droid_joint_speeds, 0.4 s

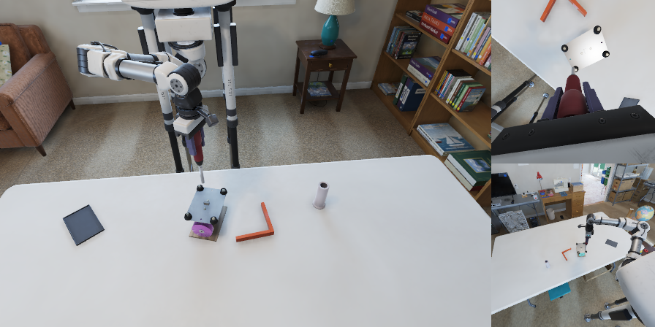R joints 56 110 -79 113 -67 92 0, 666 33 290, -1 1 -100, 86 -51 -1, 37. Torso joints 637. Base. Camera 1349 125 851, -72 6 -69, 9 100 -1

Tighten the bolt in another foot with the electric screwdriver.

[0.15, -0.03, 0.03, 0.07, -0.01, 0.01, -0.08, 0.75, 0.000, 0.000, 0.000, 0.000]
